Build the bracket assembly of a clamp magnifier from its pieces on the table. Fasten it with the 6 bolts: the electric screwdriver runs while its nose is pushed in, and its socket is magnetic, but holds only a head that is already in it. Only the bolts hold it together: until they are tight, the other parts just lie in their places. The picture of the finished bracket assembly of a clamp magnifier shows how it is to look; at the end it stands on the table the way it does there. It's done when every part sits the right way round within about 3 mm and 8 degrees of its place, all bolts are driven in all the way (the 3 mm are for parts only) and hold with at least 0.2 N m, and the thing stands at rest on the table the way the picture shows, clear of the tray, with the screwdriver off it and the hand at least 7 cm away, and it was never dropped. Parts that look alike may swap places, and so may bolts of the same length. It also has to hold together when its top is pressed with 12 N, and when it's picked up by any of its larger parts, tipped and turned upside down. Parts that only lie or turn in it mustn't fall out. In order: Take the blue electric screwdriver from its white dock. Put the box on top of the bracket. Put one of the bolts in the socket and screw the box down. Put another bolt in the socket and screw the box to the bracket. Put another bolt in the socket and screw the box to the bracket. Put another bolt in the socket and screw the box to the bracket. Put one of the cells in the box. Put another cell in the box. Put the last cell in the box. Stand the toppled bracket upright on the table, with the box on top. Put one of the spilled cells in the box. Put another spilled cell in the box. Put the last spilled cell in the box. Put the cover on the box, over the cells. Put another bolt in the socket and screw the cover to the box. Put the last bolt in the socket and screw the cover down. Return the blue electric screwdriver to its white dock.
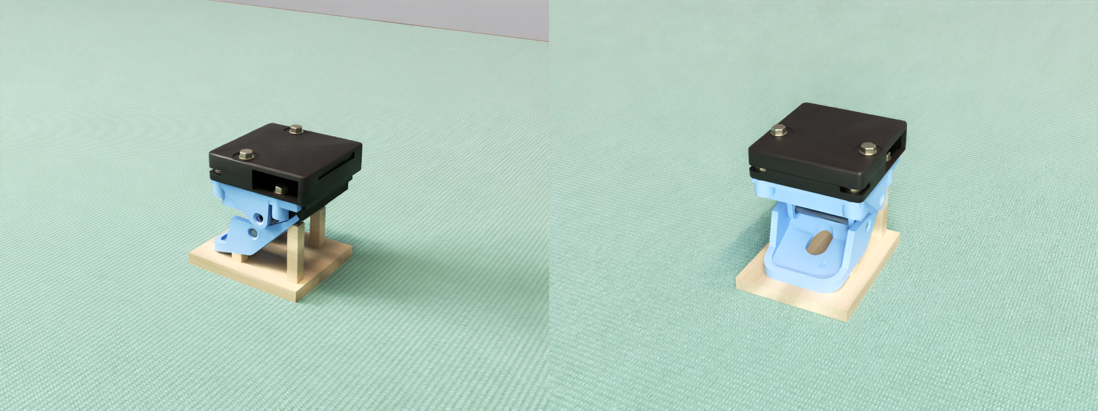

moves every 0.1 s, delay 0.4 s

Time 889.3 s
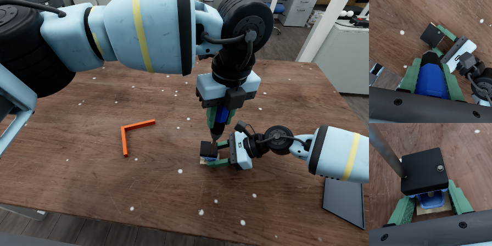C548 R518623324419557510512499599052e614562269 L519575319500600500596500528032e442525307 E508548

hold
L500505500
hold
hold
hold
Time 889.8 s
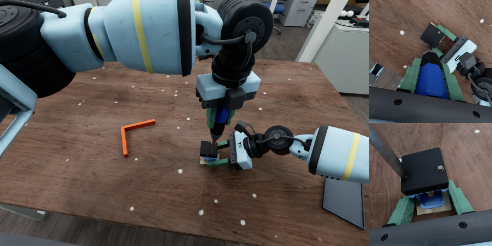C548 R518623324419558510512499599052e614562269 L519575319500600501596500528032e442525307 E508548

L500505500
hold
hold
hold
hold
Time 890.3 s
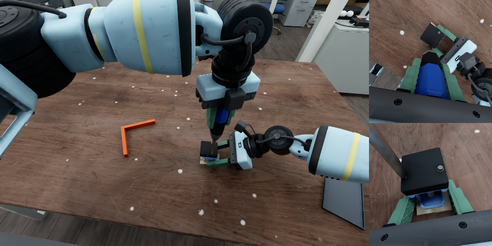C548 R518623324419558510512499599052e614562269 L519575319500600501596500528032e442526307 E508548

L500505500
hold
hold
L500505500
hold
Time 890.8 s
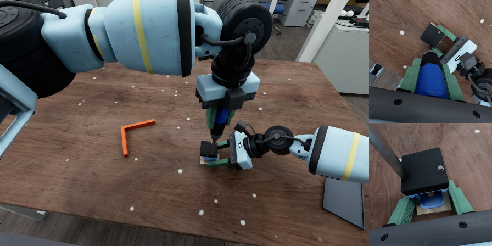C548 R518623324419558510512499599052e614562269 L519575319500600501596500528032e442526308 E508548

hold
hold
L500505500
hold
hold
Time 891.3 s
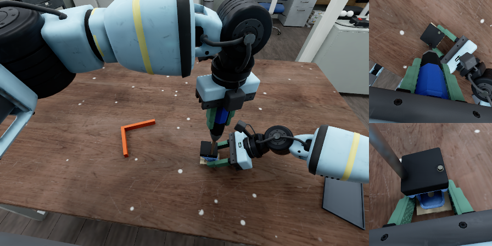C548 R518623324419558510512499599052e614562269 L519576319500600500596500528032e442526308 E508548

L500505500
hold
hold
L500505500
hold
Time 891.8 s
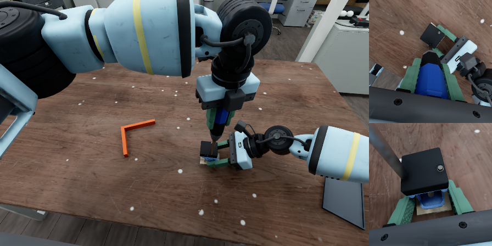C548 R518623324419558510512499599052e614562269 L519576319500600501596500528032e442526308 E508548

hold
L500505500
hold
hold
L500505500
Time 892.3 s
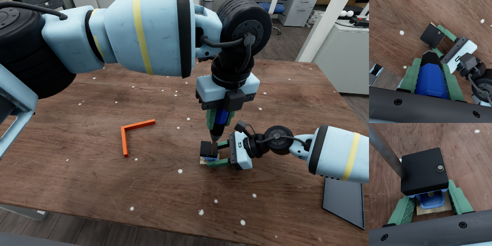C548 R518623324419558510512499599052e614562269 L519576319500600501596500528032e442526308 E508548

hold
hold
L500505500
hold
hold
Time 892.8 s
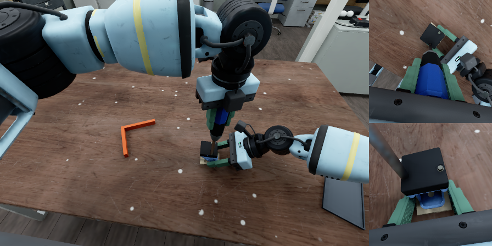C548 R518623324419558510512499599052e614562269 L519576319500600501596500528032e442526308 E508548

L500506500
hold
hold
Le503540504
hold
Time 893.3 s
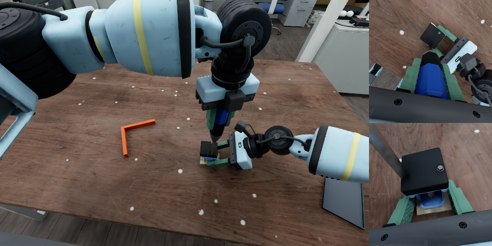C548 R518623324419558511513499599052e614562269 L519576319500600501596500528032e442526308 E508548

hold
hold
hold
L500505500
L500504500
